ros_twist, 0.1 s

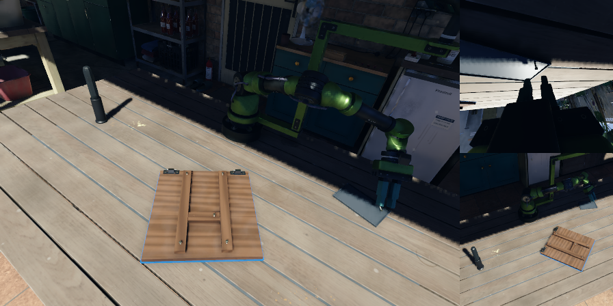R 93 567 43, 56 25 -79, -40 91 0, 20. Camera 792 431 593, -67 -40 -62, -57 82 8

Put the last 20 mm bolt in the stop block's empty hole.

twist: {linear: {x: -0.001, y: 0.008, z: -0.032}, angular: {x: 0.00, y: 0.01, z: 0.07}}
gripper: {position: 0.012}
